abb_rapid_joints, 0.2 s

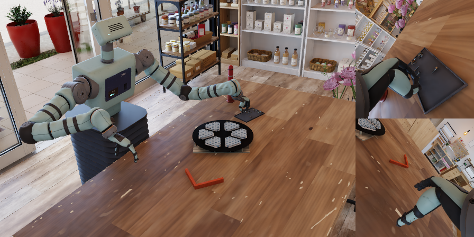R joints 19 81 -3 130 86 -81 62, 454 -319 149, 1 0 -100, 98 17 1, 81, tips 13 -11 103, 18 87 105, 3 89 105. L joints 46 27 15 70 23 -115 98, 588 489 21, -2 -3 -100, -24 -97 3, 0, tips 15 -34 90, 16 -46 91, 5 -37 57. Torso joints 183. Base. Camera 1421 -1174 1007, -55 69 -48, 80 59 -7
T_ROB_R: MoveAbsJ [18.9,81.3,-2.8,130.1,86.0,-81.0,61.9], vmax, fine, tool0;
T_ROB_R: g_MoveTo 80.6;
T_ROB_R: Set_thumb [13.0,-10.5,103.0];
T_ROB_R: Set_index [17.6,87.4,104.8];
T_ROB_R: Set_middle [3.1,89.1,105.3];
T_ROB_L: MoveAbsJ [45.9,27.2,15.1,70.5,23.2,-115.4,98.1], vmax, fine, tool0;
T_ROB_L: g_MoveTo 0.0;
T_ROB_L: Set_thumb [14.9,-34.4,89.6];
T_ROB_L: Set_index [15.7,-45.6,91.0];
T_ROB_L: Set_middle [5.5,-36.8,56.6];
Set_torso [182.8];
Set_base [0.0,0.0,0.0];

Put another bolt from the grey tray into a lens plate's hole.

T_ROB_R: Set_thumb [13.2,-10.6,103.0];
T_ROB_R: Set_index [17.6,88.8,104.0];
T_ROB_R: Set_middle [3.1,89.3,105.2];
T_ROB_L: MoveAbsJ [46.6,27.9,14.4,69.6,24.4,-116.4,94.4], vmax, fine, tool0;
T_ROB_L: Set_thumb [15.1,-35.8,88.6];
T_ROB_L: Set_index [16.1,-43.6,90.1];
T_ROB_L: Set_middle [5.5,-36.6,57.1];
Set_base [0.0,0.1,0.0];
